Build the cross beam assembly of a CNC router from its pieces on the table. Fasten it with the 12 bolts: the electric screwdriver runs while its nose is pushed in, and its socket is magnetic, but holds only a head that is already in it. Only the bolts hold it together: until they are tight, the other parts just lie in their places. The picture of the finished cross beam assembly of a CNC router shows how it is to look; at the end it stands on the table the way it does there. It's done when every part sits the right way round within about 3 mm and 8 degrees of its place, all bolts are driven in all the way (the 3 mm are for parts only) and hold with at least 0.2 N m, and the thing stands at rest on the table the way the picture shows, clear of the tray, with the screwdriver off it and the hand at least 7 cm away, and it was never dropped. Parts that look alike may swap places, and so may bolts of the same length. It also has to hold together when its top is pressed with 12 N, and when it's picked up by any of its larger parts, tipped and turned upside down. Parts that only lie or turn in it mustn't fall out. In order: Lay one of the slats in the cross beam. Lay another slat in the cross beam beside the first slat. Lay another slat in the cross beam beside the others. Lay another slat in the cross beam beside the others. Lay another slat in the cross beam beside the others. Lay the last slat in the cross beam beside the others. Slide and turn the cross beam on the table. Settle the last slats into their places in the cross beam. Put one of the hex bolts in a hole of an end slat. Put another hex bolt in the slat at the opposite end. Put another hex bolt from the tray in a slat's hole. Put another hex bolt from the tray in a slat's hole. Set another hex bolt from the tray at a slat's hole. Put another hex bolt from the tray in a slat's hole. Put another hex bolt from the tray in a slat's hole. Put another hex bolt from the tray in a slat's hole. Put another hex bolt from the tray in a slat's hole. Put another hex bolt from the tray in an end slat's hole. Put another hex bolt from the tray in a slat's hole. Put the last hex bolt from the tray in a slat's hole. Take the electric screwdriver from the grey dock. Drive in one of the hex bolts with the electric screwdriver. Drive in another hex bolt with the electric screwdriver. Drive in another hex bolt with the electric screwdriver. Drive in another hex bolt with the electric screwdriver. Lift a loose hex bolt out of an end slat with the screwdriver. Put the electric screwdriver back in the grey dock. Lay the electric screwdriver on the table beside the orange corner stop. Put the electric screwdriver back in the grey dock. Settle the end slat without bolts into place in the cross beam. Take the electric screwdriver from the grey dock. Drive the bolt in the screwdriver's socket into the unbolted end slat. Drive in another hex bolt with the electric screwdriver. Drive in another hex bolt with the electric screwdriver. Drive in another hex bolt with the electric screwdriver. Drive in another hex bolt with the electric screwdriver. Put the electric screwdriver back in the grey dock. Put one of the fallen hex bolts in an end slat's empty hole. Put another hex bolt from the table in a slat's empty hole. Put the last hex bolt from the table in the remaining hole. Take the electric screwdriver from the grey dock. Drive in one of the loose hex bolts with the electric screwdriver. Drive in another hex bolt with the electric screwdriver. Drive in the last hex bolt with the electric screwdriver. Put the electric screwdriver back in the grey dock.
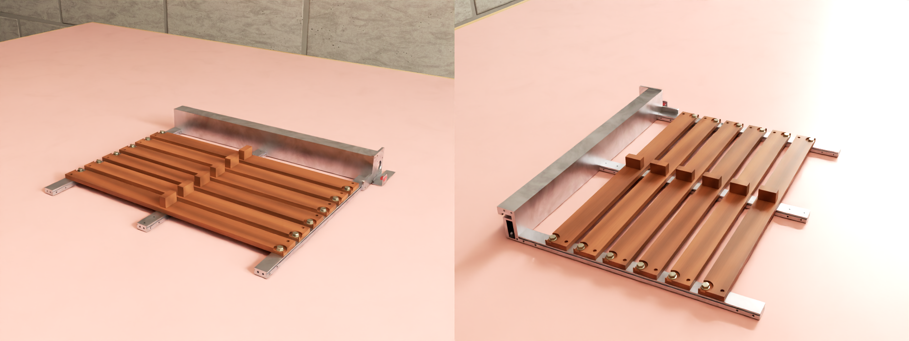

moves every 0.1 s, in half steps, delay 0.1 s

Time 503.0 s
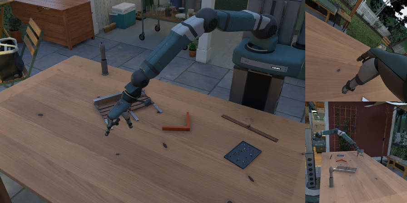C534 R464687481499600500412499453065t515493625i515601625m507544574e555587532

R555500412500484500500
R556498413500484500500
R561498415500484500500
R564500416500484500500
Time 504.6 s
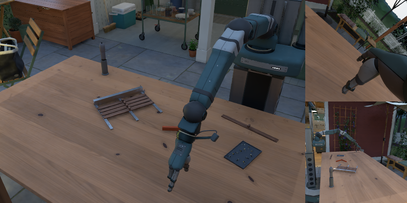C534 R525687413500600500444500417065t515493625i515601625m507544574e582589501

R590502447500486500500
R589502450500486500500
R592500451500484500500
R594498451500484500500
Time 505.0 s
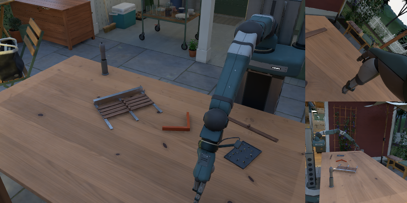C534 R542687403500600500453500412065t515493625i515601625m507544574e588589497

R594498456500486500500
R595498460500486500500
R595498462498484501500
R598500463498484501500
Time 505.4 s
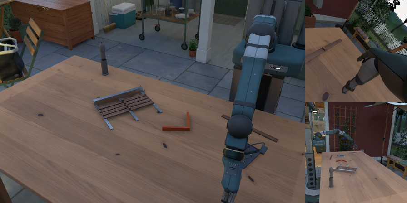C534 R564687393500600500465500406065t515493625i515601625m507544574e599590492

R592508469500486500500
R584518475499488498500
R564532484499492498500
R539544493500494500500
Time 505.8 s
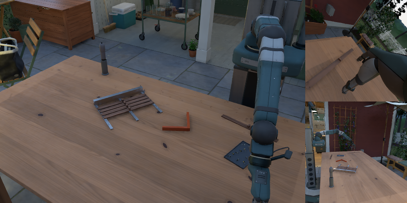C534 R581689387500600500474499404065t515493625i515601625m507544574e606592489

R520544496
R508538498
R502522499
hold
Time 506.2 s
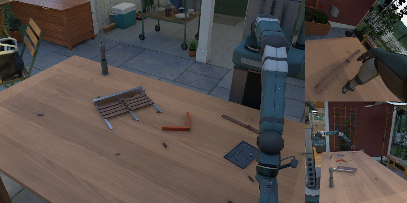C534 R587698386500600500476500403065t515493625i515601625m507544574e608599488

hold
hold
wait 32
R502502499t500495499i500505499
R506514486
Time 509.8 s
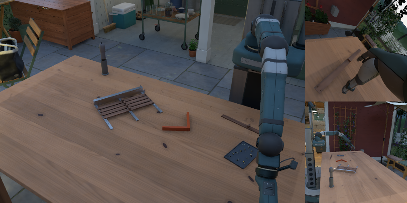C534 R587699386500600500476499403065t515493625i515601625m507544574e608600488

R511526474497498499500
R512538471496498500500
R510542476496498502500
R507536487498498501500
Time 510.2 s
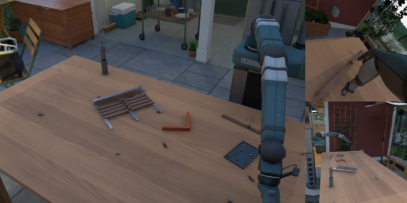C534 R589704381500600498477498403071t515488623i515604624m507544574e609610487

R502526495
R499516498
R500508500
R500504500
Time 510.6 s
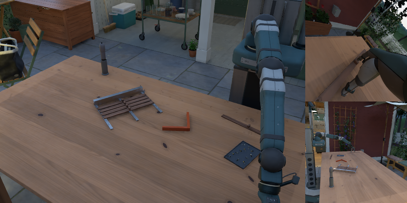C534 R589710380500600498478498402071t515488623i515604624m507544574e610621488

hold
hold
hold
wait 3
R503500505
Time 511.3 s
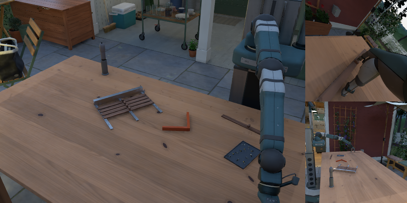C534 R589711380500600498478498402071t515488623i515604624m507544574e610622488

R504500512
R509498520
R510498527
R513498532500498500500
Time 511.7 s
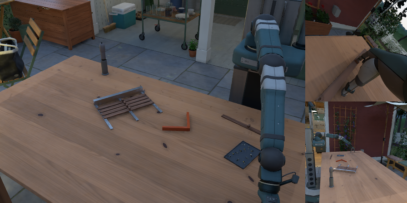C534 R590711382500600497478497402071t515488623i515605624m507544574e610615487

R516500534
R516500534
R516500534
R515502533
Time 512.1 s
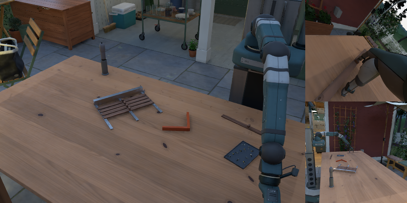C534 R593710389500600497479497402071t515488623i515605624m507544574e610604487

R515502533502498499500
R514502531
R512500527
R509502525
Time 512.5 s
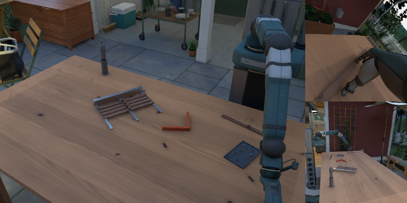C534 R597711396500600497480497402071t515488623i515605624m507544574e611596487

R507500521500498500500
R507500517i501502500
R504500512
R500496504i500501500
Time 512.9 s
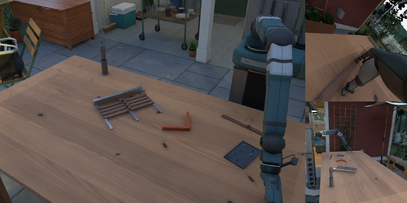C534 R598711401500600497480497402071t515488623i515605624m507544574e612592488

R499492498
R498484496
R499476498500502500500t500510501i500494502
R497468499500508496500t500516501i500488501
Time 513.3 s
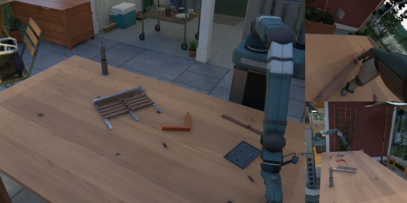C534 R598709401500600497480497402071t515488623i515605624m507544574e612591488

R494460497499514489500t500515501i500487501
R487466489499520485500t500512500i500489500
R481474481498524483500t500513500i500490500
R475486475497524486500t500513500i500489500
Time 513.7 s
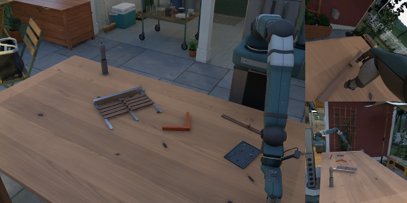C534 R597702400506600496471498404047t515505625i515590626m507544574e611586490

R472492474498520488500t500512500i500490500
R473496476498514492500t500510500i500489500
R477498478498508496500t500509500i500488500
R487500489t500500499i500496499
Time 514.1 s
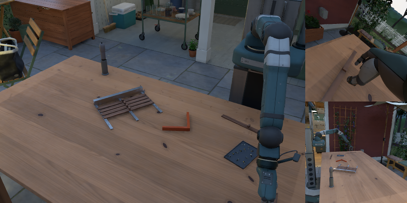C534 R592699394515599493457500410026t515520625i515577626m507544574e609589489

Rt501510497i501488497m500500498
R498500501t502520494i502480494m500500497
Rt502525493i503476493m500500497
Rm500500497
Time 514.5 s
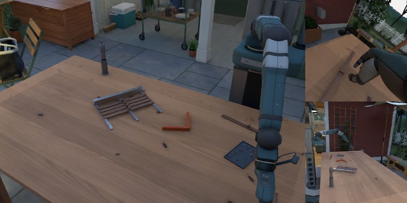C534 R591699393515599492456500410006t516532622i516561623m507544573e608591489

Rt499486505i498514505m499500502
hold
Rt499486504m500500502
Rm500500502
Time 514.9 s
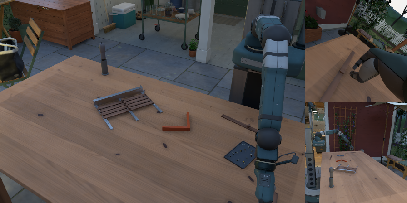C534 R590699393515599492456500410006t516532623i516562624m506544573e608591489

Rm500500501
hold
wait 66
R503502501t500502500
R515512494500498500500t500506499i500496499m500500499
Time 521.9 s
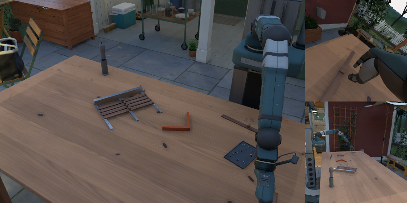C534 R590699393515599492456500410014t515526625i516567625m506544574e608591489

R525524487500496500500t501509498i501492498m500500497
R526534486500496500500t500507498
R524540489500496500500t499497501i499502501m500500501
R515536494
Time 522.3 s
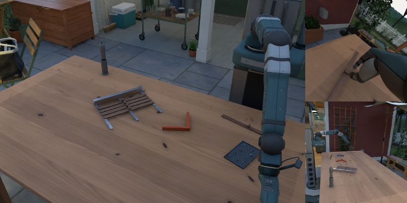C534 R595704391515599493458500409003t516534623i516560624m506544572e610596488

R506528499
R503516501t500498500m500500501
hold
R500500500
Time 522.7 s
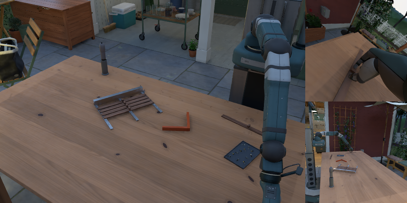C534 R597710390515599493459500409011t515529625i515565625m506543574e611602487

Rt500505500i500495500
hold
Rt500505500i500494500
Rt500504500i501494500
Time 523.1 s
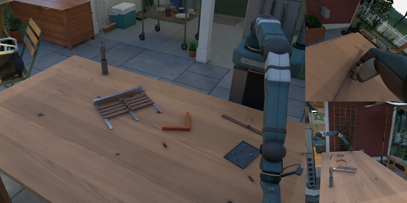C534 R597710390515599493459500409005t515532624i515561626m506543574e611602487

Rt500504500i501494500
Rt500504500i501494500
Rt500504500
Rt500502499i500496498
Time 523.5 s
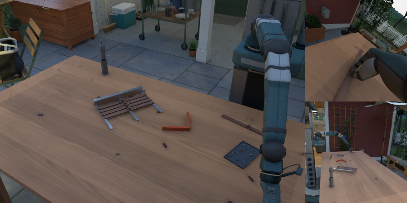C534 R597710390515599493459500409000t515536625i516556626m506543574e611602487

Rt501506498i501492497m500500497
Rt501508497i502491496
R500500500t501509497m500500497
Ri501492497m500500497
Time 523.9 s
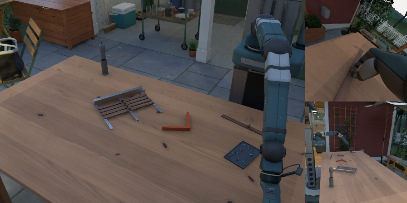C534 R597710390515599493459500409000t515536624i517554625m506544571e611602487

Rm500500497
Rm500500497
Rm500500497
Rm500500497
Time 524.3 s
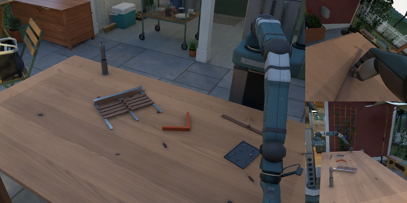C534 R597710390515599493459500409000t515537624i516555625m506544568e611602487

Rm500500497
Rm500500497
hold
Rm500501498
hold
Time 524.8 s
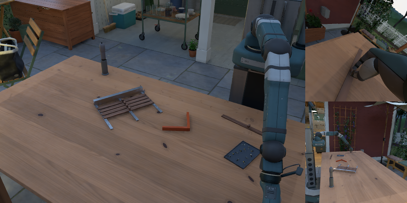C534 R597710390515599493459500409000t515537624i516555625m506544564e611602487

R500498500
R500496500
R500492500
R500488500
R500480500
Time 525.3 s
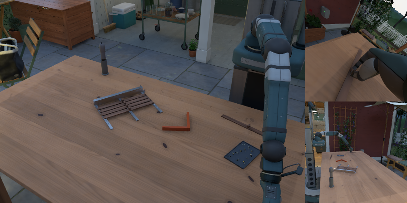C534 R597710390515599493459500409000t515537624i516555625m506545563e611601487

R500470500
R498464501
R498460501
R499462503
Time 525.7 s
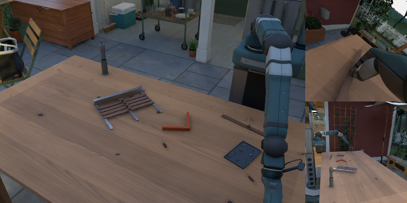C534 R597703390515599493459500409000t515537624i516555625m506545563e611594488

R501466502
R500478500
R500488500
hold
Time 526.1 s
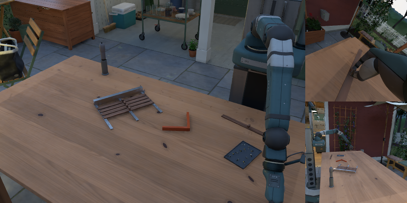C534 R597697390515599493459500409000t515537624i516555625m506545563e611590489

hold
hold
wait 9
R500498500
R500484500
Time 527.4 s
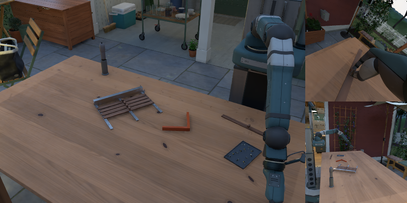C534 R597696390515599493459500409000t515537624i516555625m506545563e611590489

R501466502
R515454510500498500500
R535450522500496500500
R555460534500492500500
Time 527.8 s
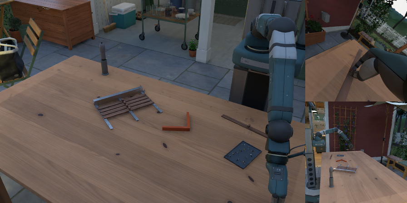C534 R599689392515599493460500408000t515537624i516555625m506545563e612584490

R569480544500490500500
R576494552500490500500
R576498557499490498500
R575500559499490498500
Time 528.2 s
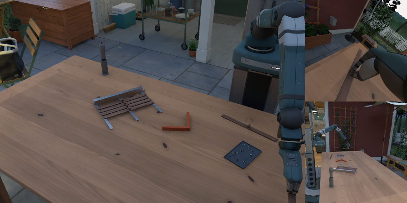C534 R614685402516598493466499406000t515537624i516555625m506545563e618571494

R573500560500488500500
R573500563502488499500
R573502568501490497500
R571504573499490498500
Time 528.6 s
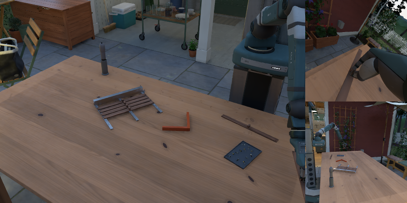C534 R629685416517598494474498403000t515537624i516555625m506545563e625563498

R568504575500488500500
R562502573502488499500
R556500574502488499500
R549510569500490500500
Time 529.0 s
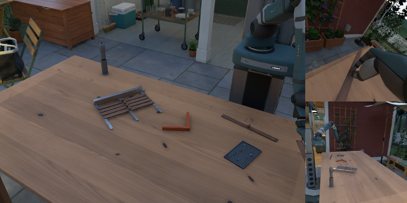C534 R642685432518598495483498402000t515537624i516555625m506545563e631557502

R538524559500492500500
R528538539502494499500
R515544519
R507532508
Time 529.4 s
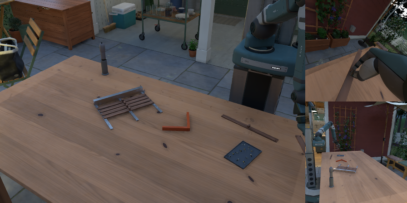C534 R649691443518598496488498401000t515537624i516555625m506545563e636556502

R503514501
hold
hold
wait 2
B494500500
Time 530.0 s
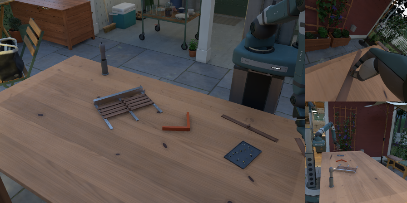C534 R650694443519598496488498401000t515537624i516555625m506545563e637560500

B483500500
B470500500
B458500501
R502498504 B448500501
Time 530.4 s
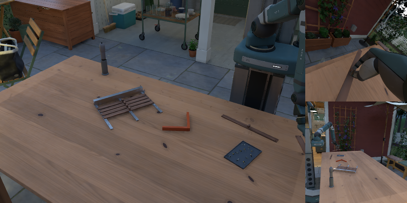C534 R653695449519598496488499401000t515537624i516555625m506545563e640560506

B442500501
B439500501
B438500501
B441500501
